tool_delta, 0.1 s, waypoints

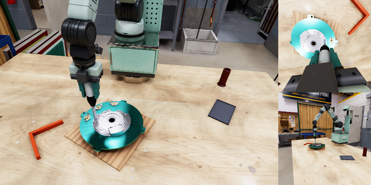R -162 408 498, 0 100 1, -99 0 13, 35. Camera 600, 2 62 78, 100 -3 0

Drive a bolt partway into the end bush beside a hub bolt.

R499500504500500500465
